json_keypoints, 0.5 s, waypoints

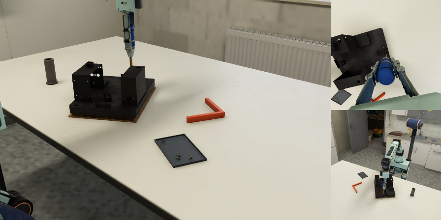R 659 47 185, 1 0 -100, 84 54 0, 36. Base. Camera -203 -953 514, 66 62 -42, 69 -73 0
{"arm": {"points": [658.1, 47.0, 305.4, 635.6, 31.6, 185.3, 682.3, 61.9, 185.6]}, "base": [0.0, 0.0, 0.000]}

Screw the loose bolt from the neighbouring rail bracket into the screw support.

{"arm": {"points": [658.1, 47.0, 315.4, 650.1, 41.1, 195.4, 667.8, 52.4, 195.5]}, "base": [0.0, 0.2, 0.000]}
